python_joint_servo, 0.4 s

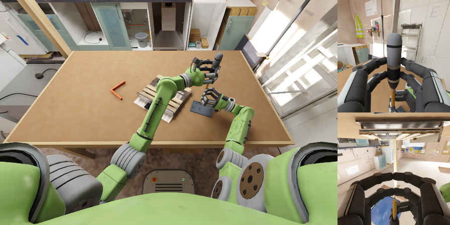R joints 32 -8 49 49 131 -112 -143, 565 -203 900, 50 86 9, -87 50 0, 0, tips 18 -7 130, 18 5 130, -18 6 130, -18 -6 130. L joints -29 -18 80 57 61 -49 61, 559 -209 1080, 52 -86 -3, -86 -52 0, 23, tips 18 20 145, 18 -19 146, -18 -19 146, -18 20 146. Torso joints 599. Base. Head 0 58. Camera 102 -2 1431, 53 0 -85, 0 -100 0
right.servo_j([0.551, -0.136, 0.854, 0.858, 2.292, -1.952, -2.498])
right.gripper.move(0.000)
right.move_thumb(0.018, -0.007, 0.130)
right.move_index(0.018, 0.005, 0.130)
right.move_middle(-0.018, 0.006, 0.130)
right.move_ring(-0.018, -0.006, 0.130)
left.servo_j([-0.501, -0.321, 1.391, 0.997, 1.068, -0.850, 1.069])
left.gripper.move(0.023)
left.move_thumb(0.018, 0.020, 0.145)
left.move_index(0.018, -0.019, 0.146)
left.move_middle(-0.018, -0.019, 0.146)
left.move_ring(-0.018, 0.020, 0.146)
torso.move(0.599)
base.move(0.000, 0.000, 0.000)
head.move(0.000, 1.011)

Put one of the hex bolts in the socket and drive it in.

right.servo_j([0.555, -0.134, 0.851, 0.856, 2.293, -1.957, -2.499])
right.move_thumb(0.018, -0.005, 0.129)
right.move_index(0.018, 0.002, 0.128)
right.move_middle(-0.018, 0.002, 0.128)
right.move_ring(-0.018, -0.003, 0.128)
left.servo_j([-0.492, -0.312, 1.385, 0.993, 1.082, -0.856, 1.060])
left.gripper.move(0.009)
left.move_thumb(0.018, -0.010, 0.130)
left.move_index(0.017, 0.022, 0.121)
left.move_middle(-0.019, 0.024, 0.119)
left.move_ring(-0.019, -0.024, 0.119)
